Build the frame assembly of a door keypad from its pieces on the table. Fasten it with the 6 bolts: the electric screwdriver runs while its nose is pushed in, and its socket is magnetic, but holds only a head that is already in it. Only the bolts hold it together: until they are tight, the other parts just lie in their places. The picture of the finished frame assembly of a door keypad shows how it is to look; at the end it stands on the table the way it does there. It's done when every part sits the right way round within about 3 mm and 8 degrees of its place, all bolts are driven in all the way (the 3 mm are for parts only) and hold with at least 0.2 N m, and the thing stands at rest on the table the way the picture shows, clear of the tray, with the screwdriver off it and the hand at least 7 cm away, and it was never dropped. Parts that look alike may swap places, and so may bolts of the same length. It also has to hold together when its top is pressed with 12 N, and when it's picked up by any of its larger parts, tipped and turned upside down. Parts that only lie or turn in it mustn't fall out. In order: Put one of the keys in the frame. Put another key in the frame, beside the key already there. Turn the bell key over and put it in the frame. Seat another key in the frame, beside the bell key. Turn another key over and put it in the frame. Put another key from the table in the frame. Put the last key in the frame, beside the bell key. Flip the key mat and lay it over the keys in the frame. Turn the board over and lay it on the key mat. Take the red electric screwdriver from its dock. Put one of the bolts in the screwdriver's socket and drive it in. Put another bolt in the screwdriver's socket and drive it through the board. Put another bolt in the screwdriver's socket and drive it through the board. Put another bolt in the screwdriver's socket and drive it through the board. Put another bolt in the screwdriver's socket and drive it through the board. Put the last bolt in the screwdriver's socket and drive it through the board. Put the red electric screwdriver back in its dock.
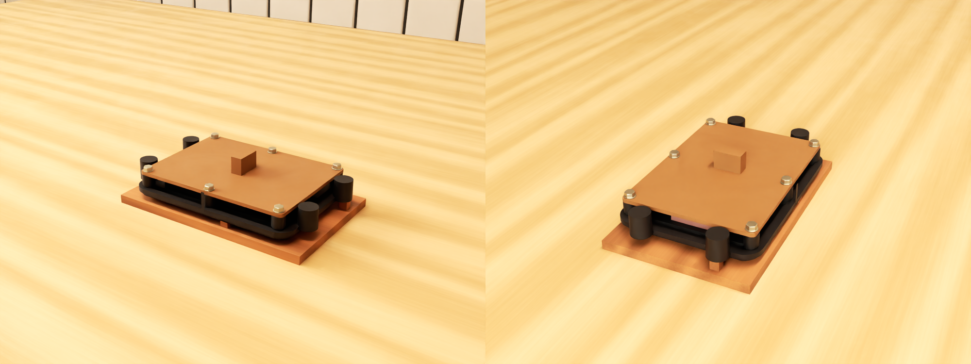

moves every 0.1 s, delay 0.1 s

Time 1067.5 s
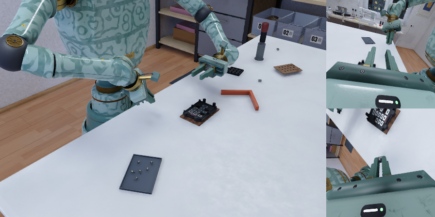C534 R491645483543577548519544412009e405579431 L532634507433505426426500567028e547608612

R530488509507487469500 L494500492499500501500
R529488510507489468500
R529488510506491468500
R529488511505494467500
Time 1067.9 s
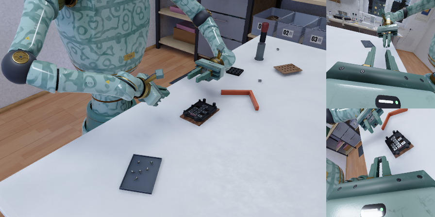C534 R505639488559544568558535426009e405592437 L528634502433500425425500567028e546610609

R528489512505495468500
R525491513505497473500
R524492515504499479500
R520495515502500486500
